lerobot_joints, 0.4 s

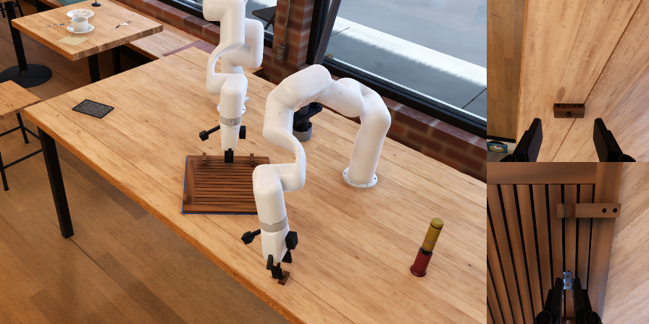R joints 27 8 15 139 -3 33 90, 370 -48 60, 0 0 -100, -71 -71 0, 13. L joints 45 63 -67 93 46 64 77, 638 419 57, -8 24 -97, -95 -31 0, 61. Camera 1456 942 1137, -61 -52 -60, -68 73 6
{"right_j1.pos": 27.0, "right_j2.pos": 7.9, "right_j3.pos": 15.0, "right_j4.pos": 139.2, "right_j5.pos": -3.4, "right_j6.pos": 33.0, "right_j7.pos": 89.7, "right_grip.pos": 15, "left_j1.pos": 44.6, "left_j2.pos": 62.7, "left_j3.pos": -67.0, "left_j4.pos": 92.9, "left_j5.pos": 46.1, "left_j6.pos": 64.2, "left_j7.pos": 77.0, "left_grip.pos": 69}

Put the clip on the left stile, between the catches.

{"right_j1.pos": 27.5, "right_j2.pos": 9.0, "right_j3.pos": 14.7, "right_j4.pos": 139.7, "right_j5.pos": -4.9, "right_j6.pos": 31.4, "right_j7.pos": 91.2, "right_grip.pos": 9, "left_j1.pos": 44.6, "left_j2.pos": 62.7, "left_j3.pos": -67.0, "left_j4.pos": 92.9, "left_j5.pos": 46.1, "left_j6.pos": 64.2, "left_j7.pos": 77.0, "left_grip.pos": 69}
